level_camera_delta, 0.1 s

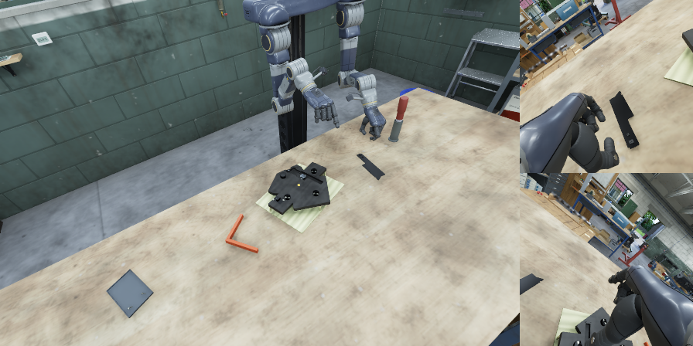R 194 553 840, 14 96 -23, 49 -27 -83, 71, tips 15 -12 123, 16 104 124, 7 44 74, -10 40 66, -21 39 60. L 405 721 938, -14 99 -6, -40 0 92, 16, tips 17 -25 106, 17 -69 107, 6 -43 74, -10 -40 65, -21 -39 59. Base. Camera 829, -8 68 73, 99 12 0

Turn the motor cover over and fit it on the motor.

R500500500500500500501t500500500i500502499m500500500r500500500l500500500 L494542495501502503501t500501500i500499500m500500501r500500500l500500500 B500500500
